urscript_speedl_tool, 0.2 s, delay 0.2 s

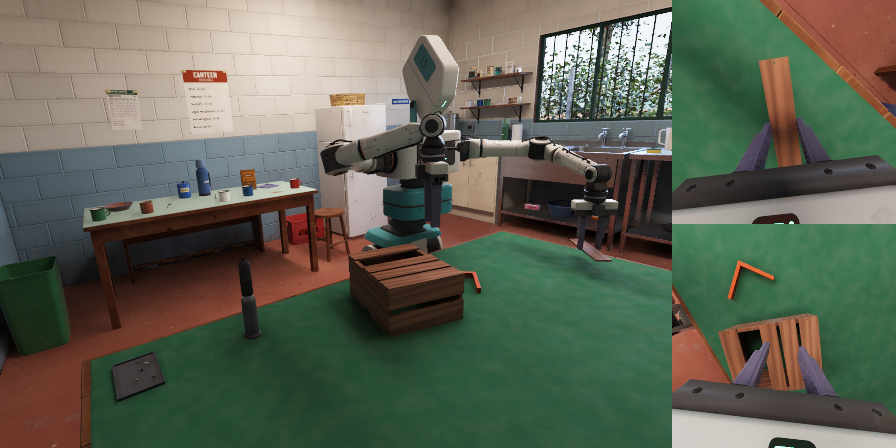R 256 287 1034, 0 100 0, 3 0 -100, 53. L 877 483 1284, 0 100 0, 98 0 -18, 46. Base. Camera 555, -1 26 96, 100 5 0

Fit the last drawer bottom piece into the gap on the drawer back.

speedl(in_tool([0.000, 0.000, 0.000, 0.00, 0.00, 0.00]), a=5) # right
rq_move(150) # right
speedl(in_tool([0.011, -0.120, -0.181, 0.00, 0.01, 0.65]), a=5) # left
rq_move(184) # left
set_base([0.000, 0.000, 0.00])
